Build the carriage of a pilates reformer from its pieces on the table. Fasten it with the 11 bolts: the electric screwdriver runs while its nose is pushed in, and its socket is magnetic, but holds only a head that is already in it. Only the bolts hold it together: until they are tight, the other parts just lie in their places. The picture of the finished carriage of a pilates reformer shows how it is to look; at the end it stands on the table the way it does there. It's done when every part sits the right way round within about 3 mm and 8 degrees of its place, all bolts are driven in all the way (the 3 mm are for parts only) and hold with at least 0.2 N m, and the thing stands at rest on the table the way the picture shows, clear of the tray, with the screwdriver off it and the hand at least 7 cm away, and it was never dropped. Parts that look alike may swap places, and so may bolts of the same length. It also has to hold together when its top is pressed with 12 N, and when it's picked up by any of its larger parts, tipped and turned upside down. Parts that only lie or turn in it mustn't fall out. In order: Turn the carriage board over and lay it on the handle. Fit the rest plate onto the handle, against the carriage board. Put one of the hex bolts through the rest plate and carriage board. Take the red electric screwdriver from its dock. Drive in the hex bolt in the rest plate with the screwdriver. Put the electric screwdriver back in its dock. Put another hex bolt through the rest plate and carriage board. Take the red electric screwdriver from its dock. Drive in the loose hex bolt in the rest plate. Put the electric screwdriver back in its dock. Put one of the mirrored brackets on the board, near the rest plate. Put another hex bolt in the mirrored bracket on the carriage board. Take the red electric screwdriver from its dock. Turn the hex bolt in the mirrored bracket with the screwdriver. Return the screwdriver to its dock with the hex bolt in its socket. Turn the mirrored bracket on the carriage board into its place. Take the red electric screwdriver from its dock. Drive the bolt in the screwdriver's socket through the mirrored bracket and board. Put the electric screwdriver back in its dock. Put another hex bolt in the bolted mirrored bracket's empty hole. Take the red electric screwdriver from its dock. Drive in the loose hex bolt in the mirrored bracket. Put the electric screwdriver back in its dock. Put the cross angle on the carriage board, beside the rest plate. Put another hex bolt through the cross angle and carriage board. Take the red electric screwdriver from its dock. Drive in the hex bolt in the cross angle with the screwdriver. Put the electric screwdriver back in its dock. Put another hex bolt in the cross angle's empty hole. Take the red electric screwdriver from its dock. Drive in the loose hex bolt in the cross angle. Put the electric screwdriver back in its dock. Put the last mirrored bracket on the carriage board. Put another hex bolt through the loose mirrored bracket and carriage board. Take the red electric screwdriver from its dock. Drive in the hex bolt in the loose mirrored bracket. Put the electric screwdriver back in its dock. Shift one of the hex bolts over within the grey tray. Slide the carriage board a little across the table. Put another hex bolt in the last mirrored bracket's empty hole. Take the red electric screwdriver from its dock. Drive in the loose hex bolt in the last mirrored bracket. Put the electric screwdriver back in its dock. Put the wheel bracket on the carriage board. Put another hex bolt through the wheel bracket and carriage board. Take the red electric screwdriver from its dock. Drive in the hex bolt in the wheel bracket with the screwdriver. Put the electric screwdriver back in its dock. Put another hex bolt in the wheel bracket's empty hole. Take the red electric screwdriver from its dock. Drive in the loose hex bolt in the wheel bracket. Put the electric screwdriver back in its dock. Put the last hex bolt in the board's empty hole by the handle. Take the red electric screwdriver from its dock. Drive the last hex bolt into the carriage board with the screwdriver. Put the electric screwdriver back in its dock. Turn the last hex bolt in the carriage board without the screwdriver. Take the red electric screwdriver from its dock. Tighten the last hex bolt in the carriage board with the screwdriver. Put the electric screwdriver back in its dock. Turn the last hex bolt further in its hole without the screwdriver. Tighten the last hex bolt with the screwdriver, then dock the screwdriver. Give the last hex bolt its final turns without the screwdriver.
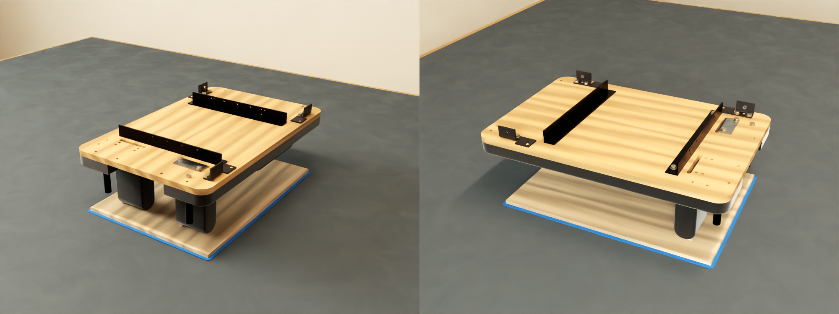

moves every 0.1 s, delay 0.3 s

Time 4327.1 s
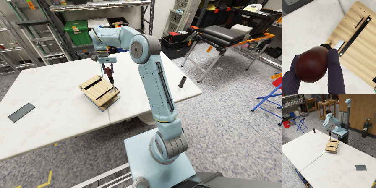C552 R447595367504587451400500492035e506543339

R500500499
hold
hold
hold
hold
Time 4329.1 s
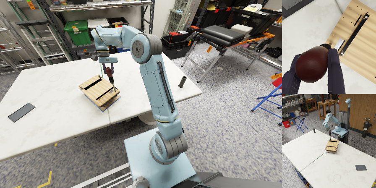C552 R448595368501587451400499496035e507542338

hold
hold
hold
hold
hold
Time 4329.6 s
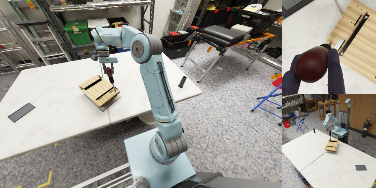C552 R448595368501587451400499496035e507542338

hold
hold
hold
hold
hold
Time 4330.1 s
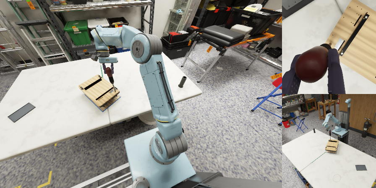C552 R448595368501587451400499496035e507542338

hold
hold
hold
hold
hold
